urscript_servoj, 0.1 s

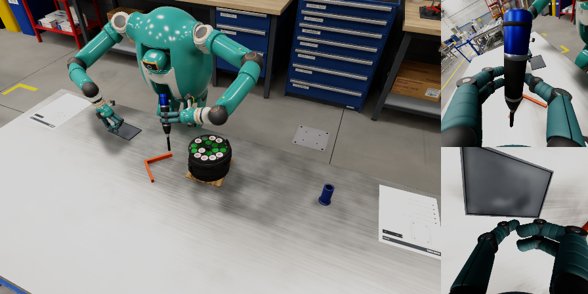R joints 55 45 -49 104 72 -80 -37, 427 -91 39, -3 33 -94, -10 94 33, 0, tips 0 0 145, 12 11 108, -12 11 109. L joints 71 83 -68 76 -9 77 145, 493 276 281, 0 -96 -29, -91 12 -40, 28, tips 0 23 145, 12 -23 146, -12 -23 146. Torso joints 465. Base. Camera 1305 875 1007, -68 -31 -67, -41 91 -1
servoj([0.9656, 0.7918, -0.8518, 1.8216, 1.2601, -1.4003, -0.6373]) # right
rq_move(255) # right
set_thumb([0.000, 0.000, 0.145]) # right
set_index([0.012, 0.011, 0.108]) # right
set_middle([-0.012, 0.011, 0.109]) # right
servoj([1.2324, 1.4400, -1.1873, 1.3331, -0.1517, 1.3442, 2.5354]) # left
rq_move(198) # left
set_thumb([0.000, 0.023, 0.145]) # left
set_index([0.012, -0.023, 0.146]) # left
set_middle([-0.012, -0.023, 0.146]) # left
set_torso([0.465])
set_base([0.000, 0.000, 0.0000])

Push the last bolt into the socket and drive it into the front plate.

set_thumb([0.000, 0.001, 0.145]) # right
set_index([0.012, 0.012, 0.109]) # right
servoj([1.1241, 1.5351, -1.1685, 1.3135, 0.0516, 1.3019, 2.6207]) # left
rq_move(227) # left
set_thumb([0.000, -0.002, 0.135]) # left
set_index([0.012, -0.003, 0.138]) # left
set_middle([-0.012, -0.002, 0.139]) # left
